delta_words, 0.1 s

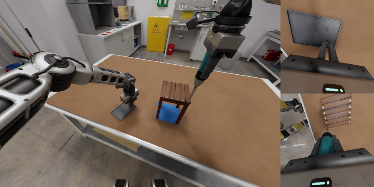R 222 173 286, 1 100 0, 27 0 96, 34. L -63 498 400, 0 100 0, 68 0 73, 11. Base. Head 0 44. Camera 529, 0 70 72, 100 0 0

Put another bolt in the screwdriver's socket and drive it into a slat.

R down 3 close 33 L right 0 B500500500
